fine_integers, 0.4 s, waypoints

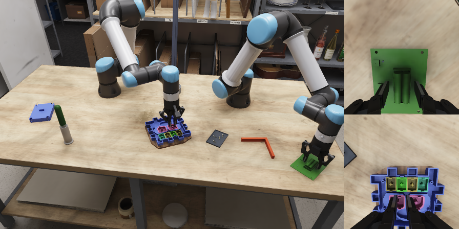R 443 55 104, -1 3 -100, 46 -89 -3, 17. L 560 718 33, 0 -1 -100, 67 74 -1, 52. Camera 1449 198 917, -79 -11 -60, -14 99 0
44314,5498,10395,-30263,-7325,77,1743,55985,71784,3297,11234,29307,-118,5204

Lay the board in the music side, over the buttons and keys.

44320,5497,10397,-30263,-7324,79,1743,55963,71775,3315,11248,29342,25,2201
